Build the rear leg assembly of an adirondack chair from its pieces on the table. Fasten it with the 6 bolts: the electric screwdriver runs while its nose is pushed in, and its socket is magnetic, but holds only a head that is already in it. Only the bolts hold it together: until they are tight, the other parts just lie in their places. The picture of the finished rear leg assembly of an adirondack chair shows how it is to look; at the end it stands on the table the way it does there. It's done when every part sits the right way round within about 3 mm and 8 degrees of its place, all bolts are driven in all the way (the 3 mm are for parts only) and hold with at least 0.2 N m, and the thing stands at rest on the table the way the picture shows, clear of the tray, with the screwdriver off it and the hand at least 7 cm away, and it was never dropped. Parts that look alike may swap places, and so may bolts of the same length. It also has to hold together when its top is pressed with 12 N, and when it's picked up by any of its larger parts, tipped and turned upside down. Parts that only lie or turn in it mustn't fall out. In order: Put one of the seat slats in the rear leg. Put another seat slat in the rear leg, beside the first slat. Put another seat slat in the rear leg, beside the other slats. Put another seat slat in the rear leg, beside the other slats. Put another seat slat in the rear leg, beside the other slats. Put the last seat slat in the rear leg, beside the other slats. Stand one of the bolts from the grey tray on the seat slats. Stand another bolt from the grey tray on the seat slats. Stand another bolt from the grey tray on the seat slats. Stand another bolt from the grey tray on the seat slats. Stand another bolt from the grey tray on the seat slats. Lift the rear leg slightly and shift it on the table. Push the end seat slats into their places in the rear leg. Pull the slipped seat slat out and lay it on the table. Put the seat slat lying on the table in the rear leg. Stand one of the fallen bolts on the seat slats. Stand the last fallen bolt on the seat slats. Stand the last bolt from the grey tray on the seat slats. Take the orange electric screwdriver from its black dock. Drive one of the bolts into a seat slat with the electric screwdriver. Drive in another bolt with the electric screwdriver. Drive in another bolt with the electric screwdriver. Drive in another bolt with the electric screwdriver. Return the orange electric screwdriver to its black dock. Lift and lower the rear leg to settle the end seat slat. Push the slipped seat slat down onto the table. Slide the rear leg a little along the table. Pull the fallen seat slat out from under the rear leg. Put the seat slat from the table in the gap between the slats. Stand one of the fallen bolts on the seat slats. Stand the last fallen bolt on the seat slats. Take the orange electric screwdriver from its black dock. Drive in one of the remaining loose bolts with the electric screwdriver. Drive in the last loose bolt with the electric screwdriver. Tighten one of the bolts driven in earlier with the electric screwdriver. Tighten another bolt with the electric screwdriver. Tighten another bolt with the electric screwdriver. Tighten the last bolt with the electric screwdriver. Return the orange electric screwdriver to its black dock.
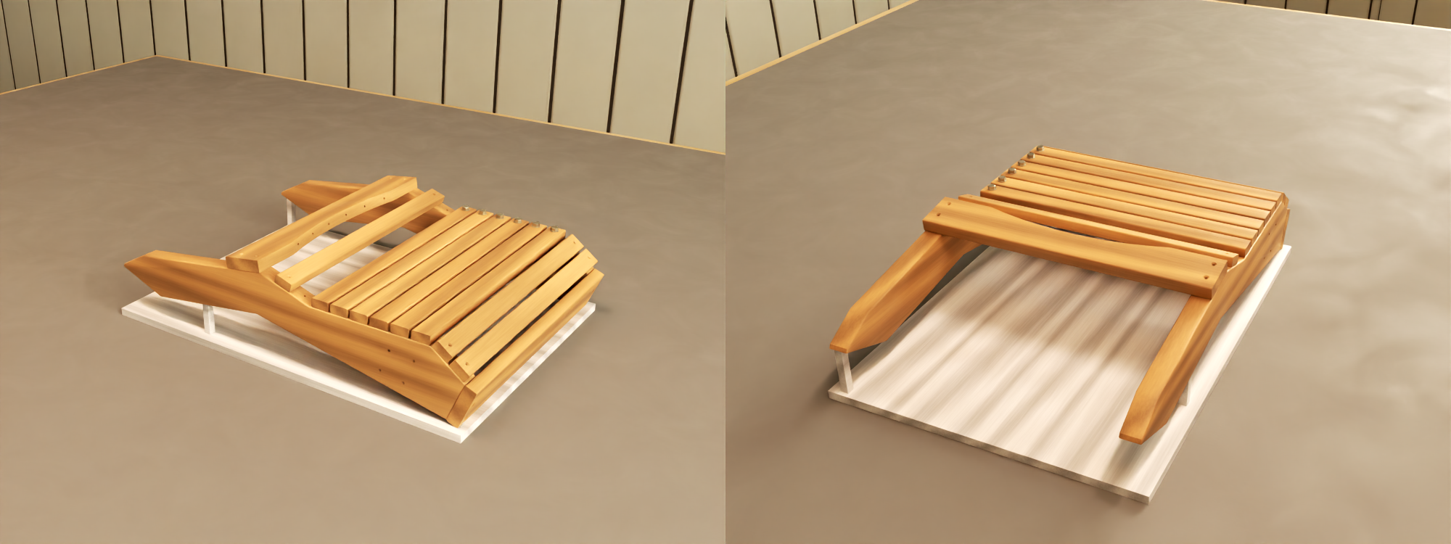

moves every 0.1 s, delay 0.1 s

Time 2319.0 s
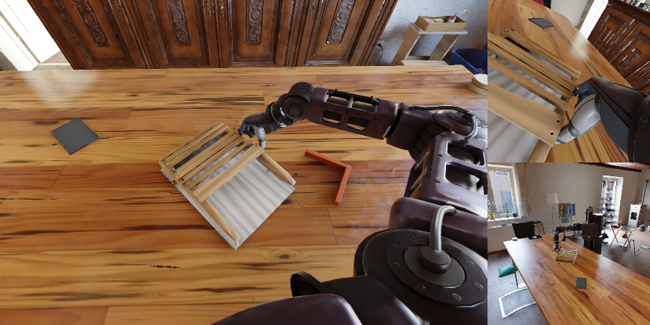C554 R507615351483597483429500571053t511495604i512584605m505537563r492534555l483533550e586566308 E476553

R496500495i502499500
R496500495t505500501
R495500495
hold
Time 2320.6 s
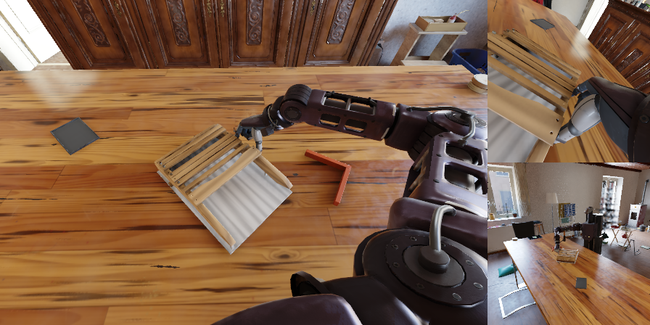C554 R505615349483597483429500571053t512495604i512584605m505537563r492534555l483533550e586566308 E476553

Ri502500500
hold
hold
hold
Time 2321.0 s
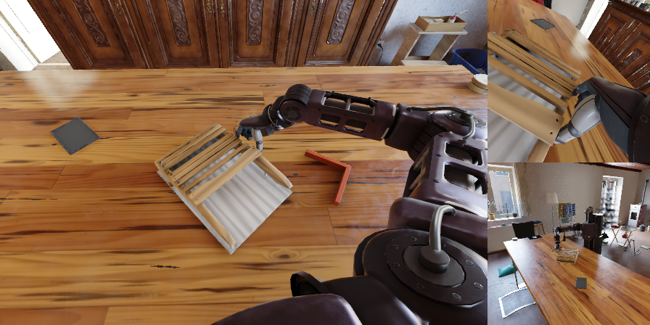C554 R505615349483597483429500571053t512495604i512584605m505537563r492534555l483533550e586566308 E476553

Rt504501501
hold
hold
hold
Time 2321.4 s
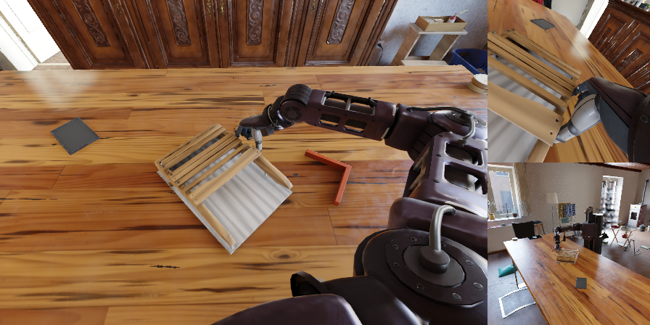C554 R505615349483597483429500571053t512495605i513584605m505537563r492534555l483533550e586566308 E476553

hold
hold
Ri502499500
hold
hold
Ri502499501
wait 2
Rt504500500
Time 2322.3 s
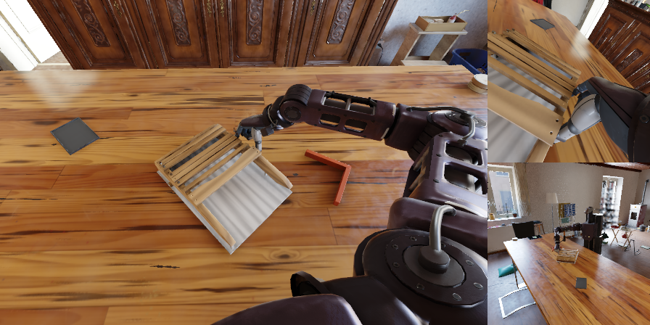C554 R505615349483597483429500571053t512495605i513584606m505537563r492534555l483533550e586566308 E476553

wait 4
Rt504500500
Ri502499500
hold
hold
R499500498
R500500499
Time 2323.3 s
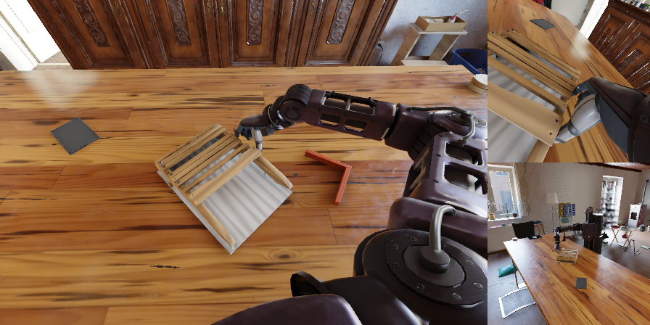C554 R505615349483597483429500571053t513495604i513584605m505537563r492534555l483533550e586566308 E476553

R502500501
R504499503
R505496505t502500500i500499500
R505491505t498500500i499501500
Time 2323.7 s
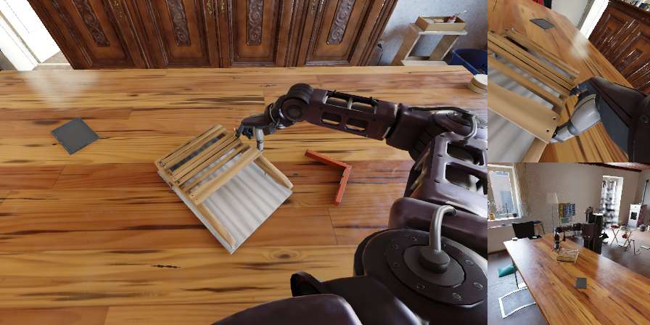C554 R506614350482597483429500571053t516495604i514583605m505537563r492534555l483533550e587566308 E476553

R505486505t497500500i498501500
R503480503t497500500
R502476502
R500475501
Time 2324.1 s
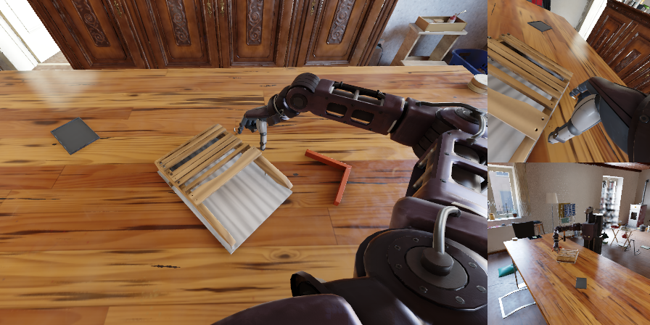C554 R508609352482597483429500571053t513495604i513584605m505537563r492534555l483533550e587564308 E476553

R500476501
R500483500
R500490500
R500496499
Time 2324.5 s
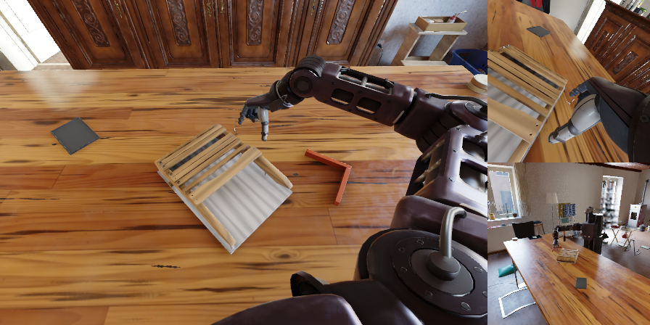C554 R508601352482597483429500571053t513495604i513584605m505537563r492534555l483533550e588562308 E476553

hold
hold
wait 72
R499495500
R500484500
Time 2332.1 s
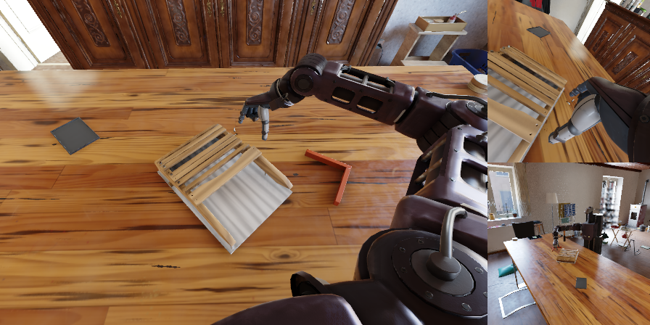C554 R508600352483597483429500571053t513495604i513584605m505537563r492534555l483533550e588561308 E476553

R501478501
R501483500
hold
R499499499
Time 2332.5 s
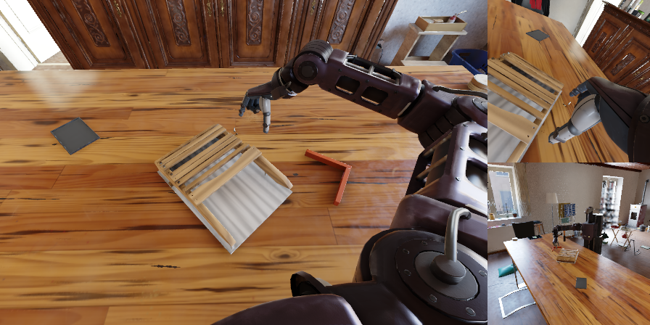C554 R509594353482597483429500571053t513495604i513584605m505537563r492534555l483533550e588560309 E476553

hold
hold
R499498499e500496500
R499492499e500490500
R499485499e501484500
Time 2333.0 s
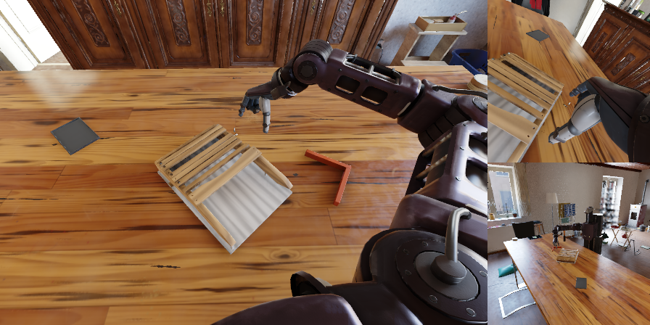C554 R509594353483597483429500571053t513495604i513584605m505537563r492534555l483533550e587560309 E476553

R500478499e501478500
R500472499e500472500
R499466499e500466499
R499464499e500464499
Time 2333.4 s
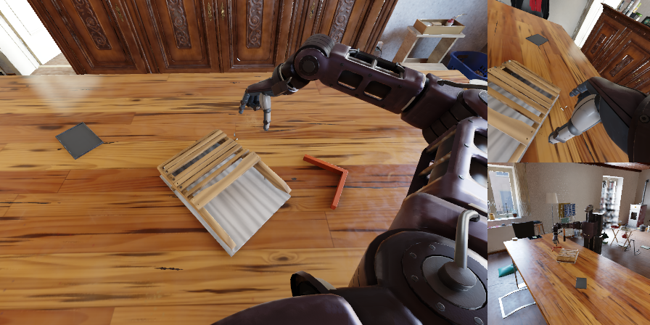C554 R509591353482597483429500571053t513495604i513584605m505537563r492534555l483533550e588559309 E476553

R499463499e500463499
R500463500e500463499
R499466499e499465499
R499469499e499470499
